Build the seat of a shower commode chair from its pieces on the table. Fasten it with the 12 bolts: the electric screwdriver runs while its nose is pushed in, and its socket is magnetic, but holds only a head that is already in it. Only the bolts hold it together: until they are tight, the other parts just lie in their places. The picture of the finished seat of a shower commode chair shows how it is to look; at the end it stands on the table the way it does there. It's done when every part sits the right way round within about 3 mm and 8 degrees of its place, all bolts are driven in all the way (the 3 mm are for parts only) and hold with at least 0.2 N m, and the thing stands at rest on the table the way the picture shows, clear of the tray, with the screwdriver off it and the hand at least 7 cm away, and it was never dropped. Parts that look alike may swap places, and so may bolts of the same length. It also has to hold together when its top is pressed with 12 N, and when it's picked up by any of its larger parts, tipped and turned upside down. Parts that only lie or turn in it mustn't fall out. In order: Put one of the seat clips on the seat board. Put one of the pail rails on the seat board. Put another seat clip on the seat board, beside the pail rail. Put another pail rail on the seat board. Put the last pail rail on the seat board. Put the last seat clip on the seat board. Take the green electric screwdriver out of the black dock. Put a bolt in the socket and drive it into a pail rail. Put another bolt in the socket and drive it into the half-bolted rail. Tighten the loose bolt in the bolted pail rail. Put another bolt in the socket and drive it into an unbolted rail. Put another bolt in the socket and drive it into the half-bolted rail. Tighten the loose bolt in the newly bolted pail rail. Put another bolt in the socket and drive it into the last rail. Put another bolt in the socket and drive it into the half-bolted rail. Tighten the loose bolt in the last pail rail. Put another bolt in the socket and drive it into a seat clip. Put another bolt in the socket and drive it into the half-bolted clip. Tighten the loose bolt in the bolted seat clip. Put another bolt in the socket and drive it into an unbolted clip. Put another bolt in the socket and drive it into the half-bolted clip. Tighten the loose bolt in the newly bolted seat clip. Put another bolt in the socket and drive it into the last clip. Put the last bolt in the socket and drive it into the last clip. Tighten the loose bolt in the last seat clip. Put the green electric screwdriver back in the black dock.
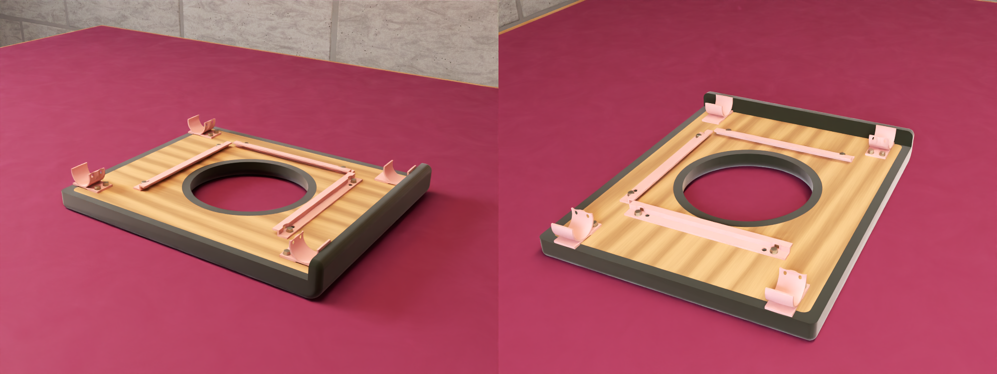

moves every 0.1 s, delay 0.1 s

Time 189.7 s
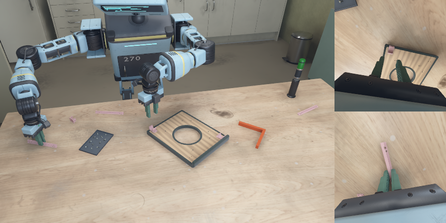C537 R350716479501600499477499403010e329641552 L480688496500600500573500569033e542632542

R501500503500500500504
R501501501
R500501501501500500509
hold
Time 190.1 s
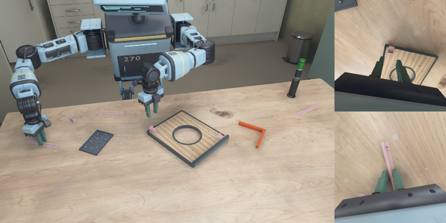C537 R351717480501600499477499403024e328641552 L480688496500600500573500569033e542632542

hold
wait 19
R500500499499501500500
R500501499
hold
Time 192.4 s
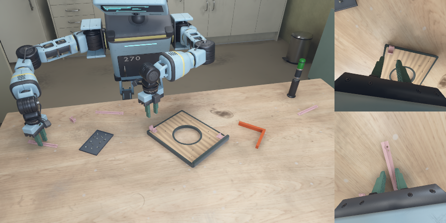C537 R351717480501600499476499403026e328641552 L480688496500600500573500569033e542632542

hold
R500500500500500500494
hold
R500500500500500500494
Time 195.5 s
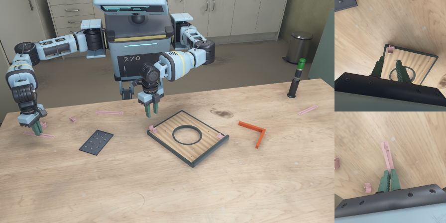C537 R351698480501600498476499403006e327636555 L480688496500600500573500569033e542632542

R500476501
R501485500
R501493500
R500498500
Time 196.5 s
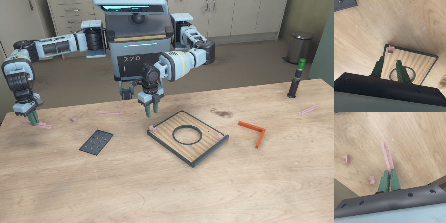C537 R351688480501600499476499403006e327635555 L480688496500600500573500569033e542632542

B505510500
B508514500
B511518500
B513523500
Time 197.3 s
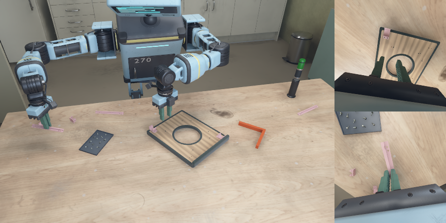C537 R372688473501600499476499403006e346635548 L502688489500600500573500569033e562632535

B521536500
B521537500
B522538500
B522538500
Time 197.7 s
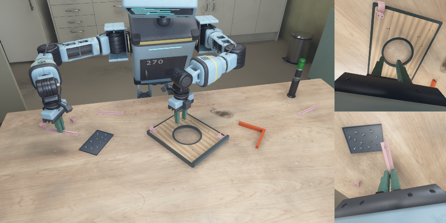C537 R388688467501600499476499403006e364635541 L517688483500600500573500569033e579632529

B522537500
B521536500
B520535500
B519533500
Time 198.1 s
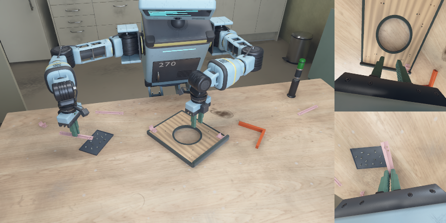C537 R405688461500600499476499403006e381635535 L534688477500600500573500569033e596632523

B517530500
B516527500
B514524499
B512520499
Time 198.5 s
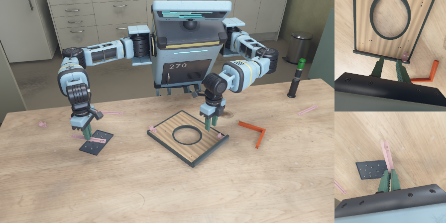C537 R418688456500600499476499403006e394635531 L547688472500600500573500569033e609632518

B509516500
B506511501
B504507500
hold
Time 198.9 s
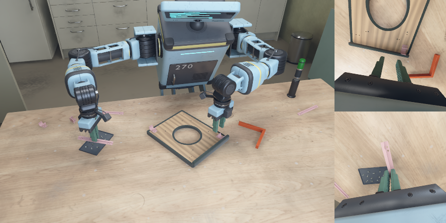C537 R424688454500600499476499403006e400635529 L553688470500600500573500569033e615632516

hold
hold
hold
hold
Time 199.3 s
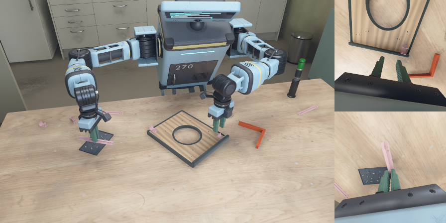C537 R424688454501600499476499403006e400635529 L553688470500600500573500569033e615632516

hold
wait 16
R501500500
R506501501500498500500 L504500503500498500500
R514502502500496500500 L510500507500496500500
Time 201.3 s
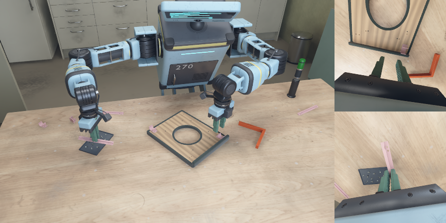C537 R425688455501600499477499403006e400635528 L553688470500600500572500569033e616632516

R527503505500493500500 L521499515500492500500
R539505507500490500500 L531498523500487500500
R546506507500488500500 L537498527500485500500
R549506506500488500500 L539499528501484500500
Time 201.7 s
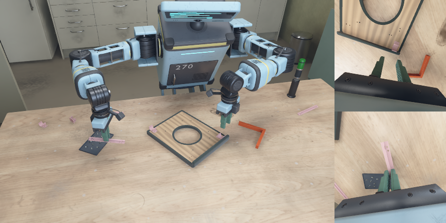C537 R442690457500600499493499400006e402635525 L567688481500600499557501582033e630632521

R550506507501488500500e513498483 L539500529501484500500
R551506508501487500500 L538501529501484500500
R551506508500487499500 L538501529501484500500
R551506506500487499500 L539501528501483500500
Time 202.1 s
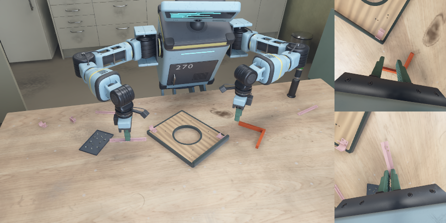C537 R464693461501600499512499401006e409635517 L584688493500600500536500593033e647632533

R550506505500488500500 L538499527500483500500
R549506506500488500500e526498477 L537499527500484500500e532497535
R549507508500487500500 L537500527501484500500
R551508509500487500500 L537500527501484500500
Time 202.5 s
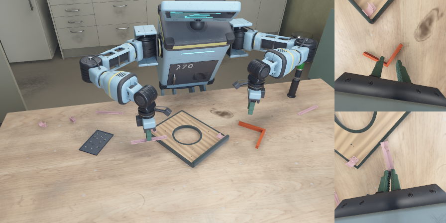C537 R486696464500600500531500405006e420635507 L600688505500600500511500599033e661631548

R551509509500487500500 L539501527501484500500
R551506508500487499500 L540500526501484500500
R549505510500488499500e535500481 L536500524501486500500
R548505511500488500500 L529501521500488500500e514501536
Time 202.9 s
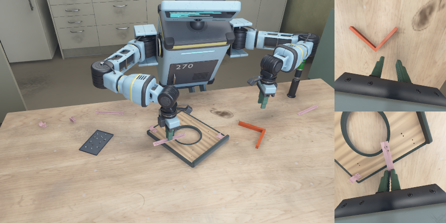C537 R505699467501600500546499411006e434636498 L614688515500600500491500600033e672634566

R547505511500487500500 L520501515500491500500
R548505509500487499500 L512500509500494500500
R548508508500488500500 L506501505
R547507506500488500500
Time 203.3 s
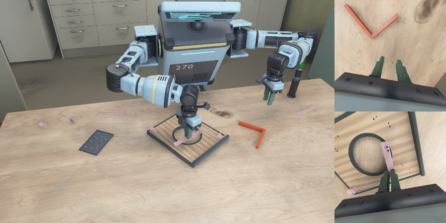C537 R526701472500600500562500421006e452638492 L621688519500600500482500598033e674634575

R535510504500491500500 L500500500
R520513502500495499500
R508512500
R502509500
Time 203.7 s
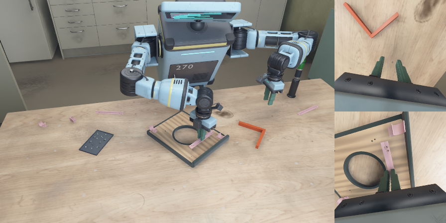C537 R536706473501600501569500427006e461641491 L621688519500600500482500598033e674634575

hold
R499502500
hold
hold
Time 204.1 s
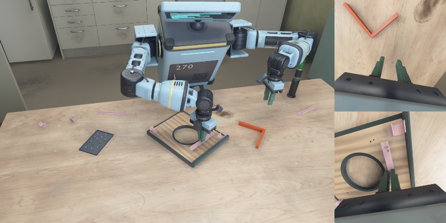C537 R536707473501600500569500427006e461642491 L621688519500600500482500598033e674634575

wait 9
R500501501499499501500
R499504501
R499506501
R498508501
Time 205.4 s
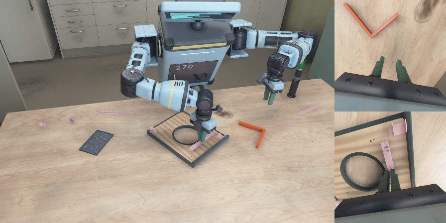C537 R536709473500600500569500428006e461642491 L621688519500600500482500598033e674634575

R498507501
R499505501
R499502501
R499502501
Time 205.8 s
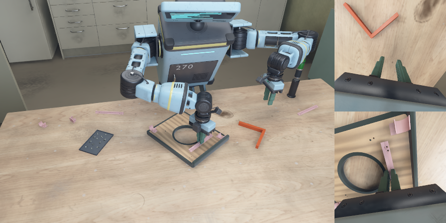C537 R535711474500600500569500428006e461643491 L621688519500600500482500598033e674634575

R499502500
R499503500
hold
hold
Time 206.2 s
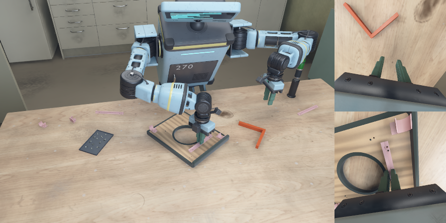C537 R535712474501600500569499428006e460644491 L621688519500600500482500598033e674634575

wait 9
R500501500
R501501500
hold
hold
hold
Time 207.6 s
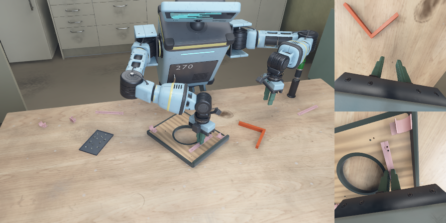C537 R535712474500600500569500428006e461644491 L621688519500600500482500598033e674634575

hold
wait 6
R500501500500500501514
R500501500500500501509
hold
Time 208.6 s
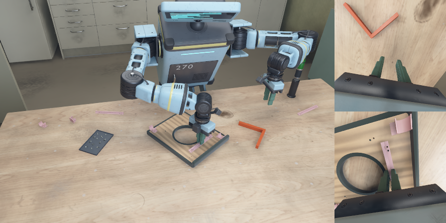C537 R535712474499600500569500428016e461644491 L621688519500600500482500598033e674634575

hold
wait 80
R500499500
R500495500
R500489500
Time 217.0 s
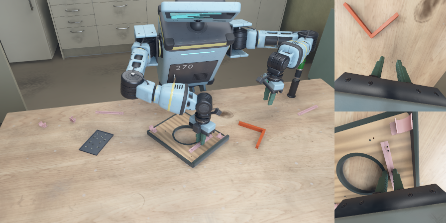C537 R535712474499600500569500428015e461644491 L621688519500600500482500598033e674634575

R499480499
R496474498499500499540
R483479492498500499540e481485503
R468487485498501498533
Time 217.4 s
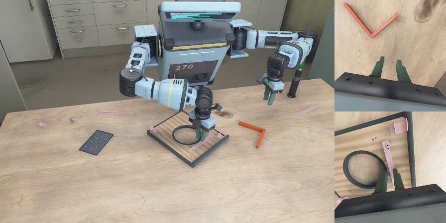C537 R534703473500600498569499428032e457638491 L621688519500600500482500598033e674633575

R456495481497501497500
R450500481496501497500
R447501481496501498500
R446502482496501499500
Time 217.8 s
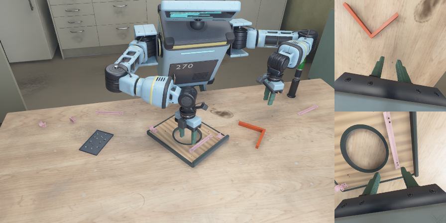C537 R512701464504600493568492427058e438638497 L621688519500600500482500598033e674633575

R446502485496500499500
R448501489495500499500e460498523
R447501492495501500500
R446501496495501500500
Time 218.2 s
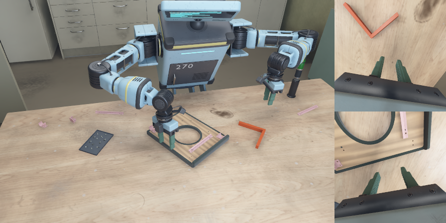C537 R492702459506599486567486427058e420638507 L621688519500600500482500598033e674633575

R446500499495500501500
R446499501495500501500
R445499504495500501500
R445500509496500502500
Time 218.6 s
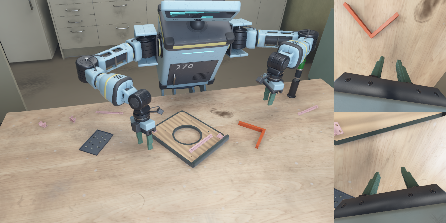C537 R465701459505597478567480429058e405639522 L621688519500600500482500598033e674633575

R445499512495501503500
R445499514495501503500
R447499517495500503500
R449500520495500504500
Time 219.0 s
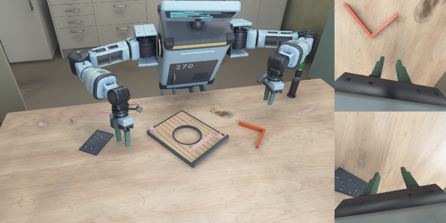C537 R444701464501596471568478430058e393639541 L621688519500600500482500598033e674633575

R451500523496500505500
R452499526496500505500e487502550
R453499528496499505500
R454500530496499506500e493503553
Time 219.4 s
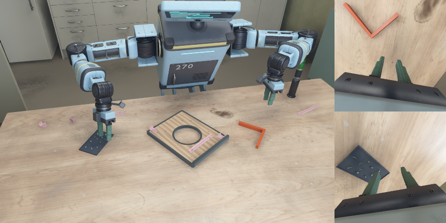C537 R423701474495593465569478431058e387639563 L621688519500600500482500598033e674634575

R456501532496500507500
R458502535496500507500e501501554
R459499537496499507500
R461497540497499508500e509499555
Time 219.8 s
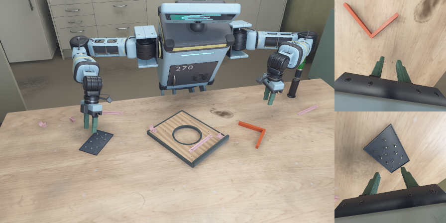C537 R402701490485589458573481434058e387639586 L621688519500600500482500598033e674635575

R465498543498499509500
R469500545498499509500e517496554
R472500546498499510500
R475498543498499510500e523494548
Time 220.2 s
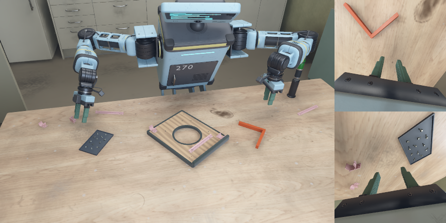C537 R389701507475586455575488435058e394637610 L621688519500600500482500598033e674634575

R478497542499499510500
R481496541499499510500e526493540
R488502530500500507500
R494509516500500504500e508497510
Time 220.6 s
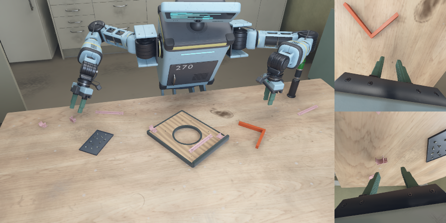C537 R380700526463580453577499437058e404635626 L621688519500600500482500598033e674633575

R497511505e501495500
R498507501e499493497
hold
R500500500
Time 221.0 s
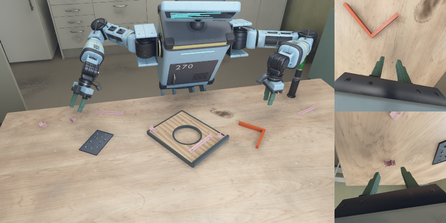C537 R379703527461579453578500437058e404633626 L621688519500600500482500598033e674634575

hold
hold
hold
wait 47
R499504501
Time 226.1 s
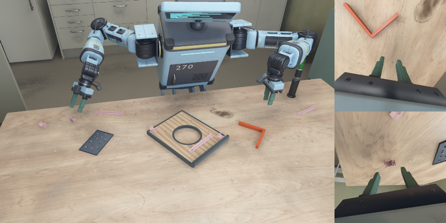C537 R379703527462579453577500437058e404633626 L621688519500600500482500598033e674634575

R498511501
R496515499
R495515497
R495514496
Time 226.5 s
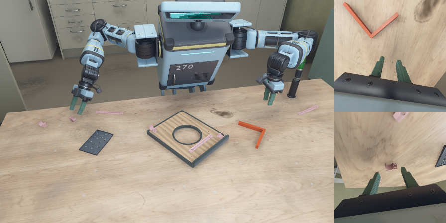C537 R377708527462579453577500437058e403635624 L621688519500600500482500598033e674634575

R495513496
R494511496
R494511495
R496508495
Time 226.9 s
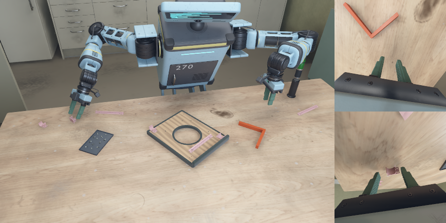C537 R375714525462579453577500437058e401638621 L621688519500600500482500598033e674634575

R498504498
hold
R500500500
R500500500500500500495
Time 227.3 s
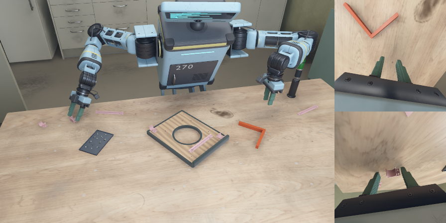C537 R374715524462579453577500437058e400639620 L621688519500600500482500598033e674634575

hold
R500500500500500500495
hold
R500500500500500500495
